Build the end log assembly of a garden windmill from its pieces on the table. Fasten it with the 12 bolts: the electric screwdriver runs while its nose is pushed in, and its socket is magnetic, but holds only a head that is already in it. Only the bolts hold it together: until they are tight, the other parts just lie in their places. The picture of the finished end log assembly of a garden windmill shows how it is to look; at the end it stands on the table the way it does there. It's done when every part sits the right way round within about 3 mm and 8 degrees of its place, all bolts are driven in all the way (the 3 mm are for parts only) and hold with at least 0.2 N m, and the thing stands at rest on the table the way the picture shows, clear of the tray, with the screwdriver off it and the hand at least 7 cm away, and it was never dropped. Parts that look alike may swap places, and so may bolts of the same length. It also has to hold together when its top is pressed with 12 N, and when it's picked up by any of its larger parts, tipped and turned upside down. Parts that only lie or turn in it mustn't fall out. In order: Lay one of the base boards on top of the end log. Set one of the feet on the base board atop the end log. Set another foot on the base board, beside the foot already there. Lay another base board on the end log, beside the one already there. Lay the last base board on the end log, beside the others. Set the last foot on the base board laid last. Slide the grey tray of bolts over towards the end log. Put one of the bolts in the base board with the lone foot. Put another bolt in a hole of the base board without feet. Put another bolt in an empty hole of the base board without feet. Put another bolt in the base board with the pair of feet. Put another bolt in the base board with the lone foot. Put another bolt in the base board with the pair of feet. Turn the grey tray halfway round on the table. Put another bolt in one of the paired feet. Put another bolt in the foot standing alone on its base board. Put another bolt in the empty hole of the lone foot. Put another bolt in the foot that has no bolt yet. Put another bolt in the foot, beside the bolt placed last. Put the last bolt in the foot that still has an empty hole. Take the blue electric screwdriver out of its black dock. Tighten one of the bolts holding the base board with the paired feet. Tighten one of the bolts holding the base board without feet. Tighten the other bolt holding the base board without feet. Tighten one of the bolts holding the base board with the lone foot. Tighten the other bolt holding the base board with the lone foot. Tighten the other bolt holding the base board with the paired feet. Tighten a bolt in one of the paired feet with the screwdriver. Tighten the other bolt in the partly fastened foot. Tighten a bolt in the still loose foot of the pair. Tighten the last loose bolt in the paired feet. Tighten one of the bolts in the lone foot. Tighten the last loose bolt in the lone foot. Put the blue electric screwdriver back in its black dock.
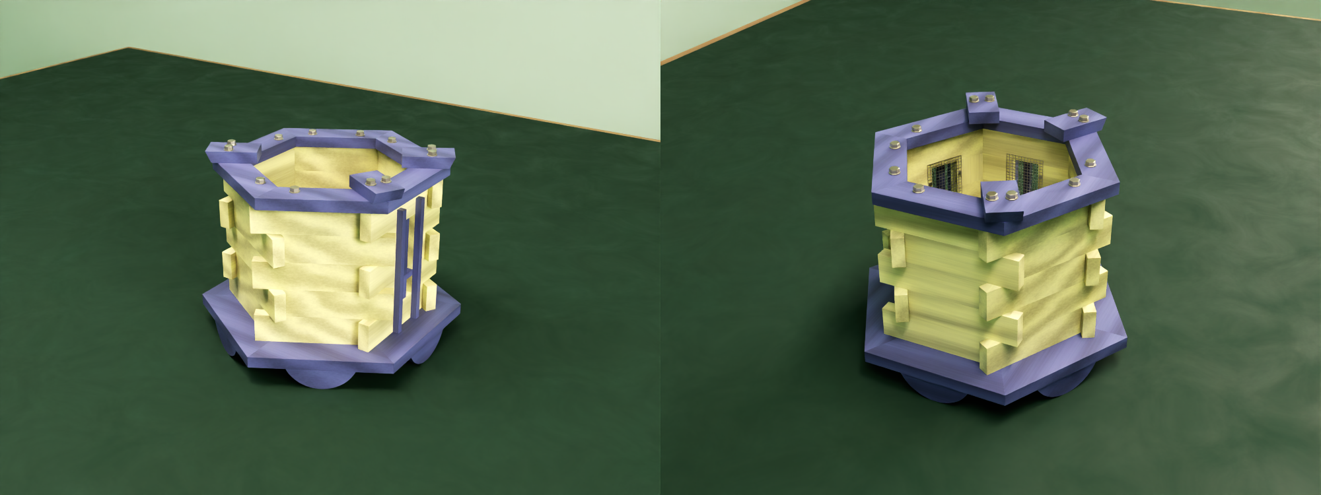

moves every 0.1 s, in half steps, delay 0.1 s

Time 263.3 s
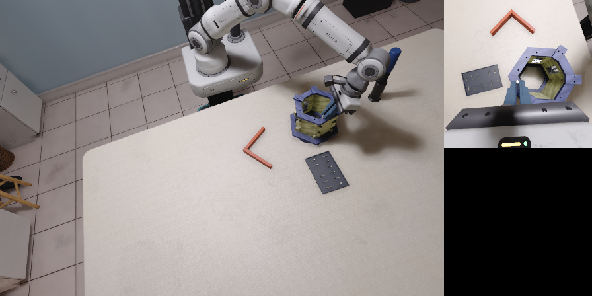C558 R555699389458591500491495599006e512614446

R499502502
R500502500
R500504500
hold
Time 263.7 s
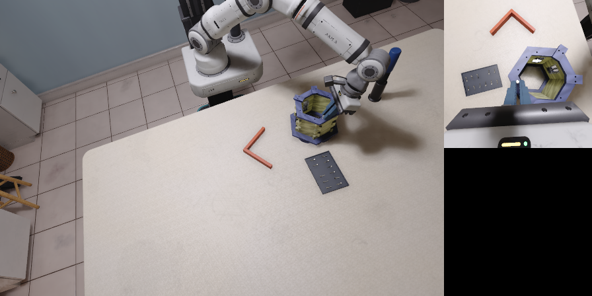C558 R555699389458591500491495599006e512614446

R500502500
R500502500
hold
hold
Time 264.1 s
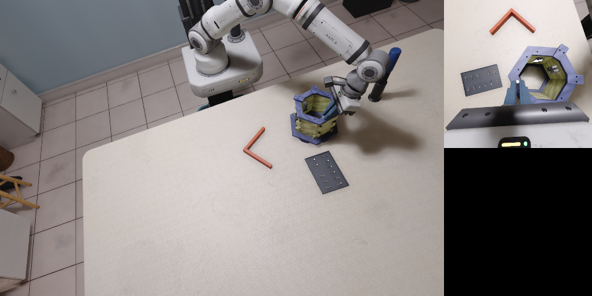C558 R555700389459591500491495599006e512615446

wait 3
R500500500
R500502500
hold
R500502500
R500502500500500500515
R500502500500500500506
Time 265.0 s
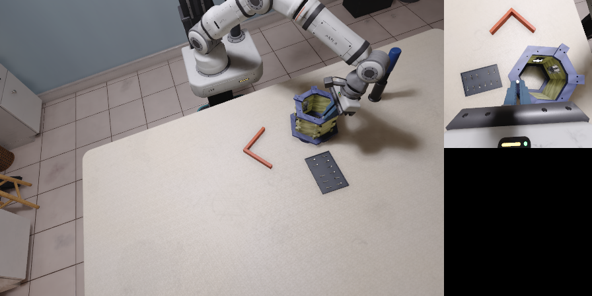C558 R555700389459591500491495599006e512615446

hold
hold
hold
hold
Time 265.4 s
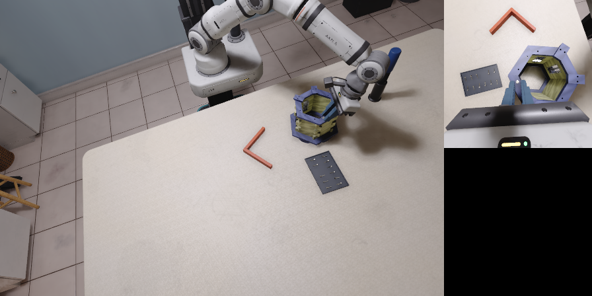C558 R555700389459591500491495599012e512615446

hold
hold
hold
hold
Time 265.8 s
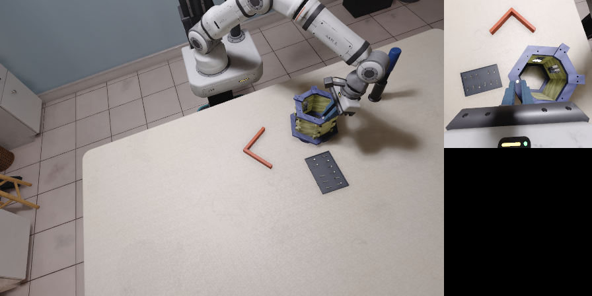C558 R555700389459591500491495599012e512615446

hold
hold
hold
hold
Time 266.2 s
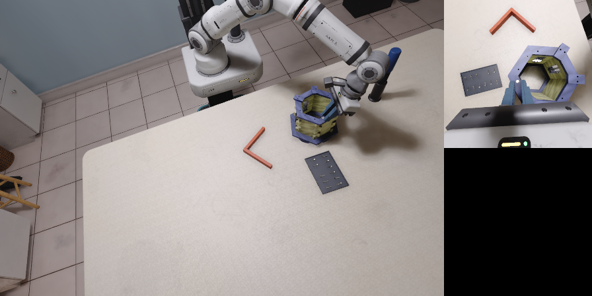C558 R555700389459591500491495599012e512615446

hold
hold
hold
hold
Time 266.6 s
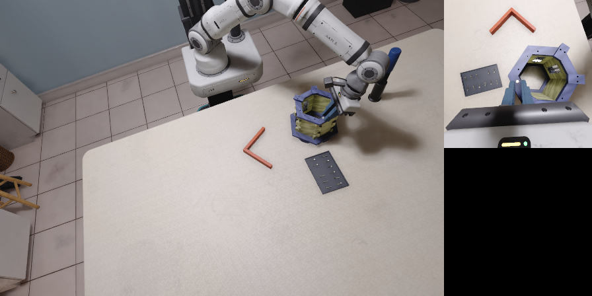C558 R555700389459591500491495599012e512615446

hold
hold
hold
hold
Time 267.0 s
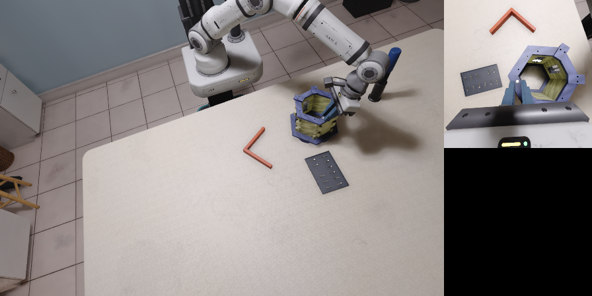C558 R555700389459591500491495599012e512615446

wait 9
R500498500
R500494500
R499486497499500497500
R497478492500500496500
R495472479502500488500
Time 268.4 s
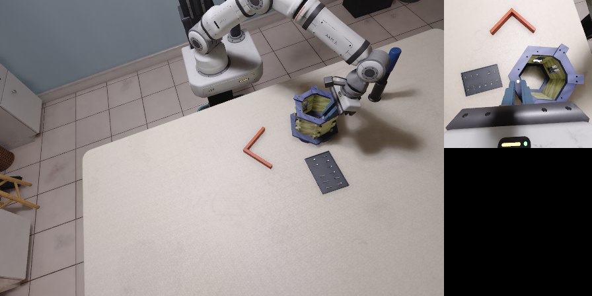C558 R555699389460591500491496599012e511614446

R493468465503498477500
R490474450507496465500
R487488437509496453500
R487512430511496445500
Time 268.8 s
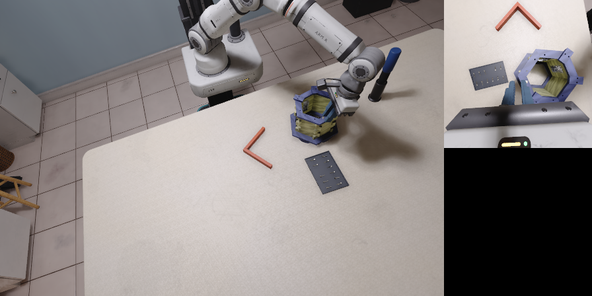C558 R553693380479598503488494599012e502609442

R487532430511494440500
R490554432511494440500
R493568436511494440500
R494576438511496440500
